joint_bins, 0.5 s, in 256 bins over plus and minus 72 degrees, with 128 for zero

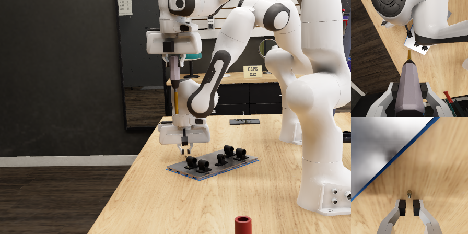R joints 67 36 -34 130 47 27 78, 510 -126 23, -1 0 -100, 99 10 -1, 12. L joints 43 2 -6 108 1 70 -71, 518 17 388, 0 -1 -100, -95 31 0, 33. Camera 285 1829 600, 13 -97 -22, -99 -12 -5

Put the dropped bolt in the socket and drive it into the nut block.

126 130 130 127 130 127 126 39 128 128 128 128 128 128 128 72
